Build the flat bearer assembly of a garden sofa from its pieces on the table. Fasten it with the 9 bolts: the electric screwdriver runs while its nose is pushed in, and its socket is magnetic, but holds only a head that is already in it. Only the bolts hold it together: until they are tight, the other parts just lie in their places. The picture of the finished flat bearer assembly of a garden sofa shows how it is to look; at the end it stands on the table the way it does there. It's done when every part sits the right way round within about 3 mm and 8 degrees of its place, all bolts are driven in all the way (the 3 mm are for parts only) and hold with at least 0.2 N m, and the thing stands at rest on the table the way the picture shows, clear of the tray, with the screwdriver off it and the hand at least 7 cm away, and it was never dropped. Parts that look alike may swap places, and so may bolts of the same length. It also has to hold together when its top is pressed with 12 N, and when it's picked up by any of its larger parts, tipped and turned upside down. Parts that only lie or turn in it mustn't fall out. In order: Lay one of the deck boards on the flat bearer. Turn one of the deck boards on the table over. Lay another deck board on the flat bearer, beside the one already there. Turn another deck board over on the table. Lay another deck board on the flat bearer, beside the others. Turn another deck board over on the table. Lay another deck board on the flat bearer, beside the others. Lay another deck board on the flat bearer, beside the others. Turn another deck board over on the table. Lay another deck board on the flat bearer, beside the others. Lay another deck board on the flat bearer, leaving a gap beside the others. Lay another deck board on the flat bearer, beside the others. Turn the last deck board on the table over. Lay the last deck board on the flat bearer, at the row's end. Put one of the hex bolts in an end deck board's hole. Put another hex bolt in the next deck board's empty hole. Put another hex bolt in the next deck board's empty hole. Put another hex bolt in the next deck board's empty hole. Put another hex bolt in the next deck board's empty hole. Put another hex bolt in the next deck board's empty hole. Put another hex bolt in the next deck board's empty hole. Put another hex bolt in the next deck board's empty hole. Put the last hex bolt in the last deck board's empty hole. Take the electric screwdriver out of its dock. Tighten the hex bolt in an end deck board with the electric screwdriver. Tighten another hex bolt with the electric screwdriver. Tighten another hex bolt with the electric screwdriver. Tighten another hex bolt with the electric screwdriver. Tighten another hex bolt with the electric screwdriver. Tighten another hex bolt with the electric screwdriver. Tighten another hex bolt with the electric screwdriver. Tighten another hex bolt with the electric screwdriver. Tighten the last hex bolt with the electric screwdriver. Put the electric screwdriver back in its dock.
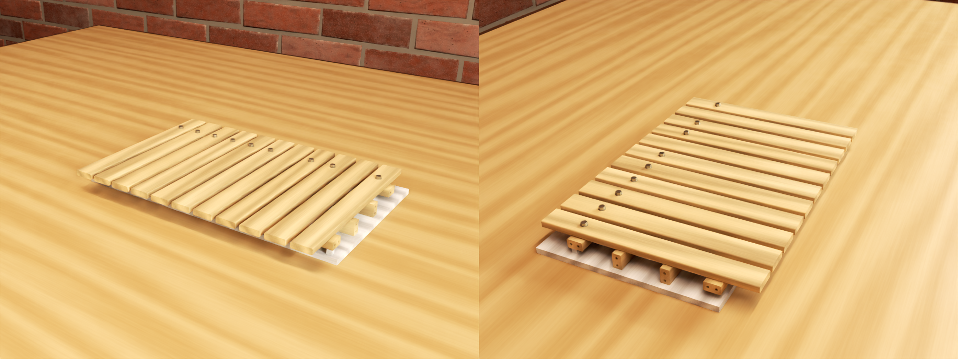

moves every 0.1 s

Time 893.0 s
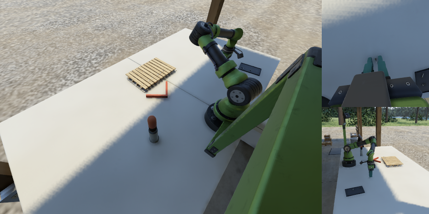C554 R612629437500600500572500570017e548555396

R502500499487500487500
R502499498487500488503
R502498498487500488500
R502499498487500487500e495520502
R501499498487500487500
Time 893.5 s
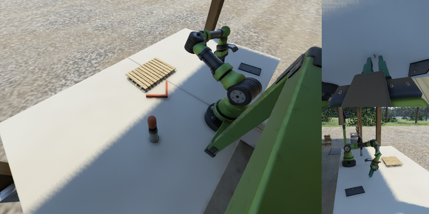C554 R613628436525593474571500570020e544565396

R501499498487500488504
R501498499487500488500
R502498499487500488500e502519504
R501497499487500488500
R501497499487500488504
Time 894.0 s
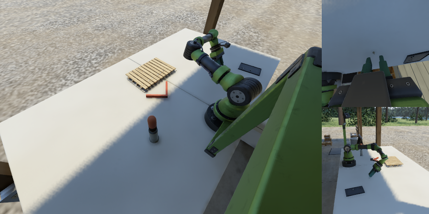C554 R614626435545576454571500570024e544575398

R501497499487500487500
R502497499488500488500
R501497499488500489500
R501497499490500490500e507516503
R501497500493500493500
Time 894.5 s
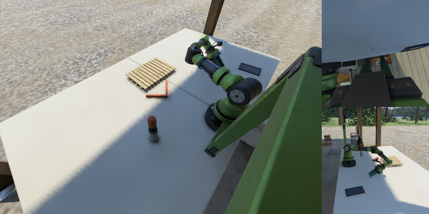C554 R614625435559553439571500570028e548583400

R500498500495500496505
hold
hold
hold
R501500500500500500497
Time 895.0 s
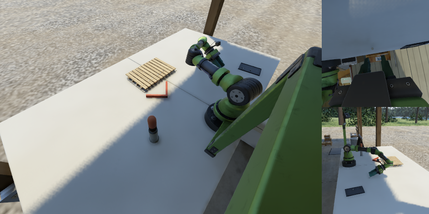C554 R614624435561548437571500570033e549584401

hold
R500500500
hold
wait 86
R500501500500500500495
R500503500
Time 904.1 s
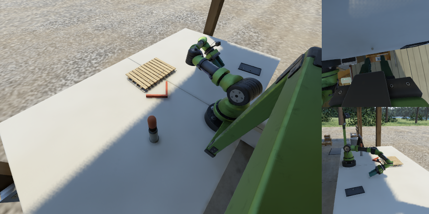C554 R614624435561548437571500570030e549584401

R499507499500499500485
R499511499500498500500
R499513499500498500500
R499511499500498500497
R499508500
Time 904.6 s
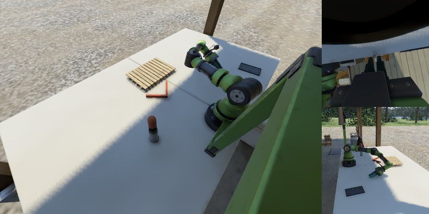C554 R614630434563548439569500572012e547587400

R500505500
hold
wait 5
R500500500500500500488
hold
hold
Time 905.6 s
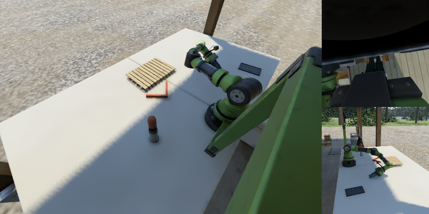C554 R614630434563548439569500572007e547588400

hold
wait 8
R500499500
R499495500
R495490501502500501500
R487484501504500504500e489487495
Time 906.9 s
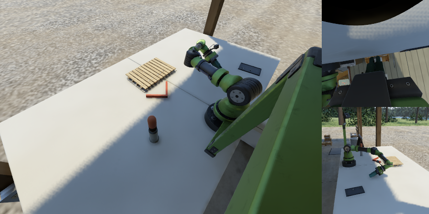C554 R613628435563550440569500572006e546586399

R477481500507500507500
R467484500510499511500
R460487499512499513500
R456490498513498514500e473475477
R455491498513497514500
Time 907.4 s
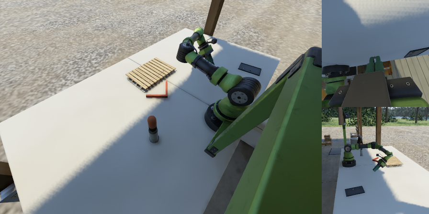C554 R593620434551573455567500574006e534573391

R455492498512497514500
R454493497512497514500
R454494497512497515500e480482472
R454494498512497515500
R453495499512497515500
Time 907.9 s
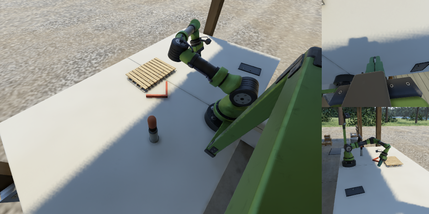C554 R568617432530592476562500578006e523562376

R452496499512496515500e485488472
R453497498511496515500
R454498497511496515500
R453498498511497516500e489496473
R452498498511497516500
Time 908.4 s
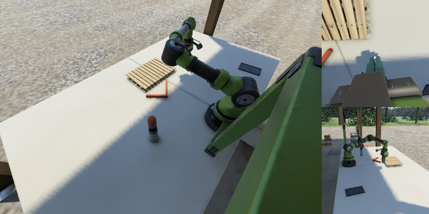C554 R543616431503600498557500582006e516557361

R452500499511497516500
R453501500511496516500e491503477
R454503499510496515500
R458506498508497514500
R469509498506498511500
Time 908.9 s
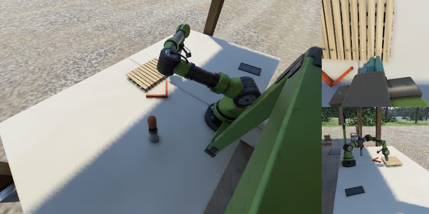C554 R519618430476596515552500585006e511559348

R480511498504499507500e495513490
R490510499503499504500
R497507500
R500504500
hold
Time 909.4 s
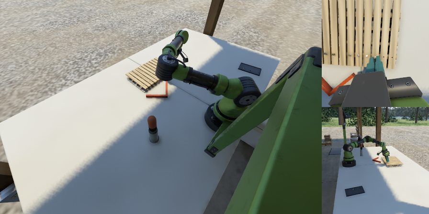C554 R516622430471594518551500586006e510563346

hold
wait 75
R500502500
R501504500
R501506499
R500506499
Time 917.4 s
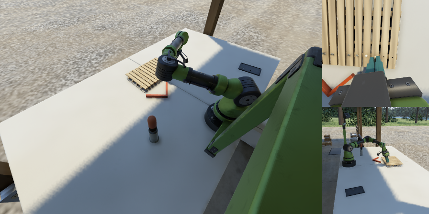C554 R516623430471594518551500586006e510564346

R500505500
hold
R500501500
hold
hold
R500501499
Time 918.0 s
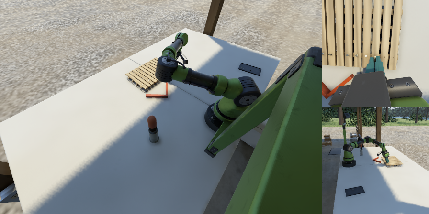C554 R516625430471594518551500586006e510565346

R500501500
R501501501
hold
R500501500
hold
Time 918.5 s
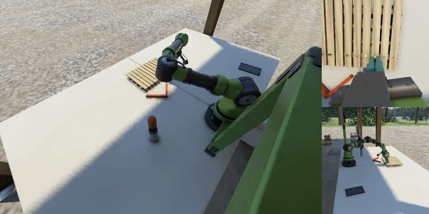C554 R516625430471594518551500586006e510565346

hold
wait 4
R500500500500500500515
R500500500500500500505
hold
hold
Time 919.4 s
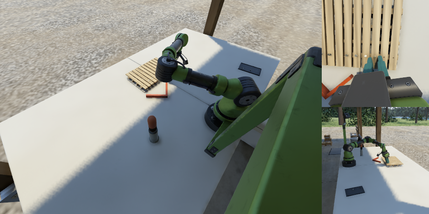C554 R516625430471594518551500586016e510565346

hold
hold
hold
hold
hold
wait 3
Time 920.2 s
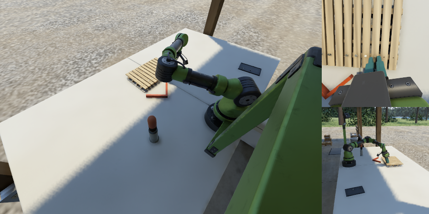C554 R516625430471594518551500586011e510565346

hold
hold
hold
hold
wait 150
R500497500
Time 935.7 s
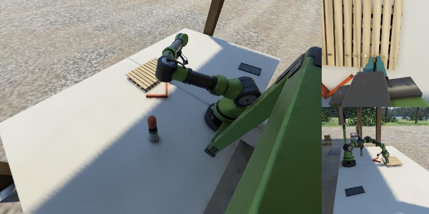C554 R516625430471594518551500586011e510565346

R500491500
R500487500
R500486500e501494499
R500488500
hold
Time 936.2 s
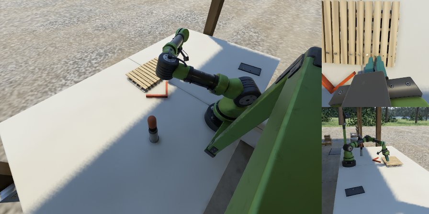C554 R516619430471594518551500586011e510562346

hold
hold
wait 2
Re502493500
Re507477500
Re513463501
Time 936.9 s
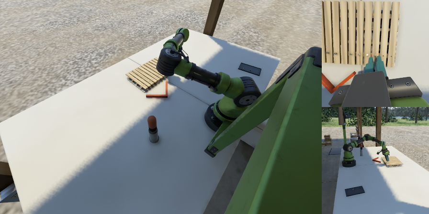C554 R516619430471594518551500586011e511557346

Re517458503
Re520459505
Re522461506
Re525464508
Re526467510
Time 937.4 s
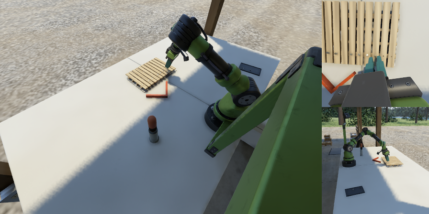C554 R516619430471594518551500586011e522536349

Re527471511
Re527474512
Re527477512
Re527480513
Re526483513
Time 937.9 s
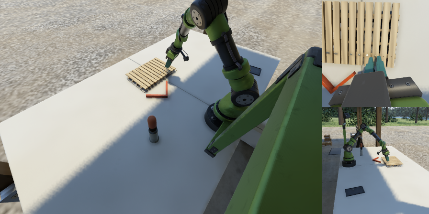C554 R516619430470594518550499586011e537523355

Re525486512
Re524489512
Re523491512
Re522492512
Re520494511
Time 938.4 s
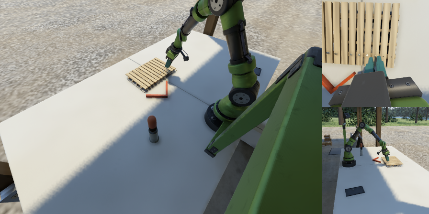C554 R516619430470594518550499586011e550517361

hold
hold
hold
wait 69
R503500500499503499500
R507499500499506498500
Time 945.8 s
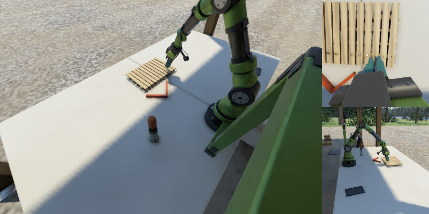C554 R516619430471594518552499586011e552516363

R512499501498510498500
R517498502497514497504
R520498501497517496500
R521499501497518496500
R521499500496519496500
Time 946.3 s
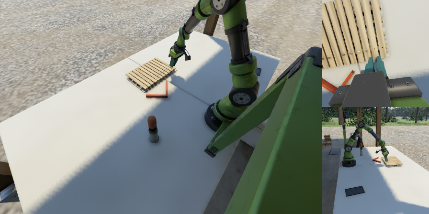C554 R525618431481596520572499569015e550516359

R521500499495519496500
R521500499496518497500
R521499500496518497500
R521499500495518498500
R520499500495518498500
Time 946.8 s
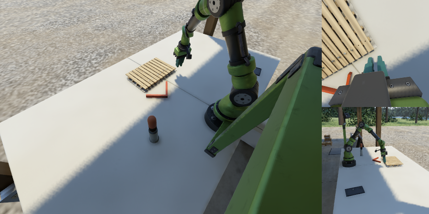C554 R536617431493598516591500541015e547517358

R520500499495518498500
R519499499495518498500
R521499500495518499500
R521499501495518499500
R520499500494518500500
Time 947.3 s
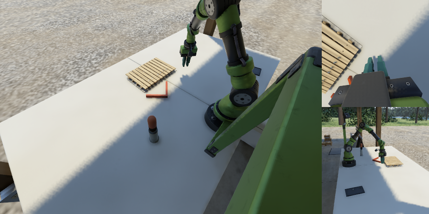C554 R547617430500600508600499508015e546518360

R520500500494518500500
R520501499495518500500
R520500499495518501500
R520500499495518501500
R520500500495518501505
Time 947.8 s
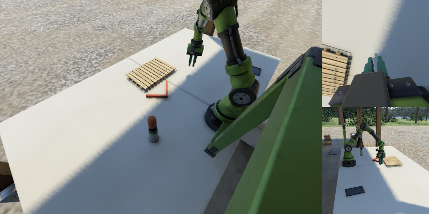C554 R558617430500600498597499474015e547520365

R519500500495518502500
R519500499495518502500
R519501499495518502500
R519501500495518503503
R518500500496518503500
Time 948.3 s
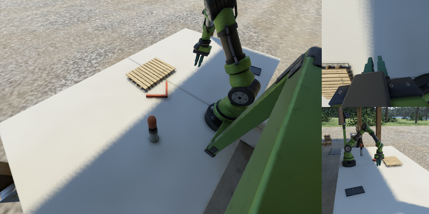C554 R568617430494599490583499444016e550523372

R518500500496518503500
R518500500496518504500
R518499500497518504500
R517499500497518504500e507505511
R518500500497518504500
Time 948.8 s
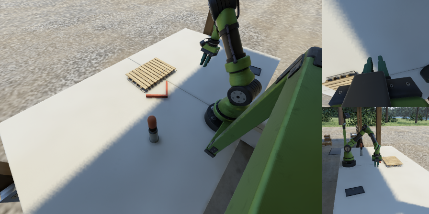C554 R578617430483598487559499419018e554525377

R518501501497518505500
R518501501497518505505
R518500501498518505500
R518499501499518504500
R518500501499519505497
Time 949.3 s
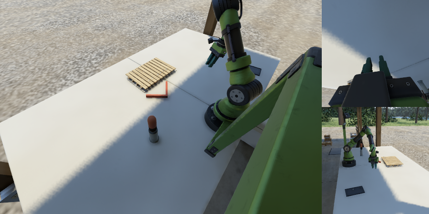C554 R587617430471595491529500404023e560526383

R518500501499518505500
R518500502499518505500
R518500503500518505500
R519501502500518505500
R519501502500518505500
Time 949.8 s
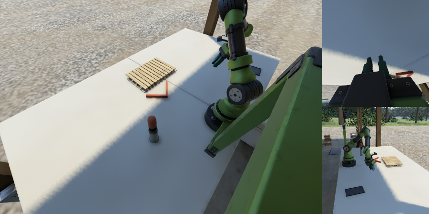C554 R596617431461592500499500400020e567528387

R519501502501518505500
R519501503501518505500e510505507
R519501503502518505505
R519500503502518505503
R518500503502519505500
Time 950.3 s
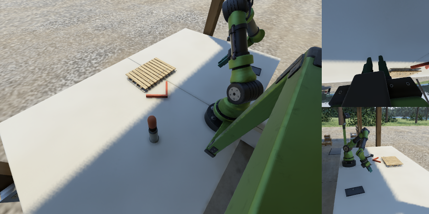C554 R607618433455587518462500407020e574530390

R518500504502518505500
R519501504503518504500
R521501504503518504500
R521501504504518504500
R522501505504518504500
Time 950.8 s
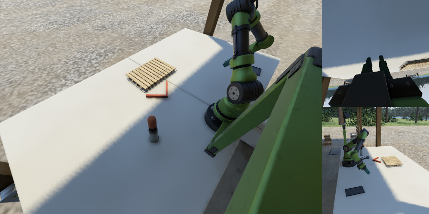C554 R616618435456583535436499423023e579531393

R521501504504518503500e504508506
R521500504504519503500
R521500504504518503505
R522501503504518503503
R522501503505518502500
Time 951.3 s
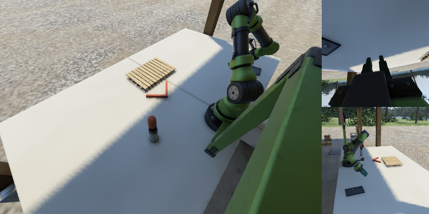C554 R629618437468576556412499452023e581535395

R522500503505519501500
R522501502505518501500
R522501501505518501500
R523501502505518501500
R523501502505518501500
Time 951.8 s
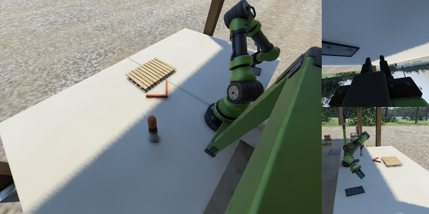C554 R641619438488570571401500484026e581539398

R523500502506519500500e495513507
R524501502506519500505
R523502502505518499500
R523502501505518499500
R523503500505518499500
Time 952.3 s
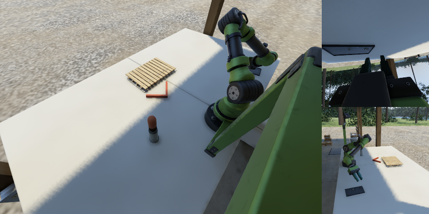C554 R653620439514562577402500518031e579545401

R523503500505518499500
R523503500505519498500
R523503499505519497500
R523503499505518497500e489517505
R522503499504517497503
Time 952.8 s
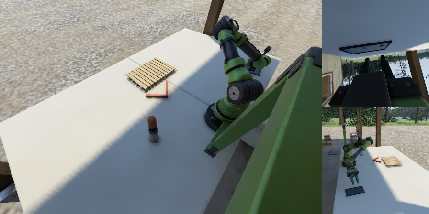C554 R666621439542554573413500550031e574553404

R519504498504515497500
R514506498503512498500
R509507500501508499500
R504506501500504499503
R501503500500501499495
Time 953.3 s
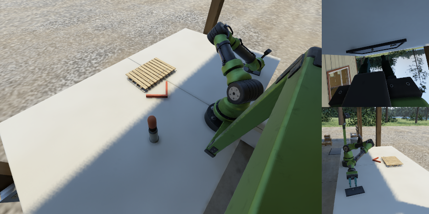C554 R673624439557550566424501565034e572558406

hold
hold
hold
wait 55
R501502500500500500492
R501506499500501500500
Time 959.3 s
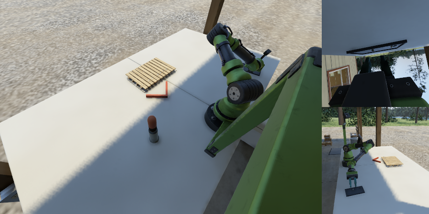C554 R673625439557550566424501565029e572559406

R501509499500501500483
R501511499
R501509499
R500506499
hold
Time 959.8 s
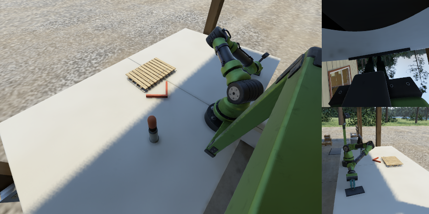C554 R673629438557550565425501566012e573563407

R500501500
hold
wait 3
R500500500500501500488
hold
hold
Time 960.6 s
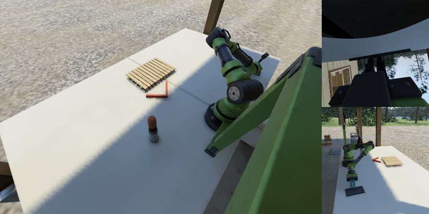C554 R673630438558550565425501566009e573563407

hold
hold
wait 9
R499498500
R497494500500499501500
R488490500498498502500e492485495
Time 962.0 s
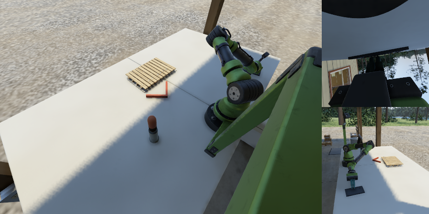C554 R672628438557550565424500566006e572562406

R475487501495497504500
R463486502493496506500
R453488502490495508500
R447491502489495509500
R444493502488495509500e481454465
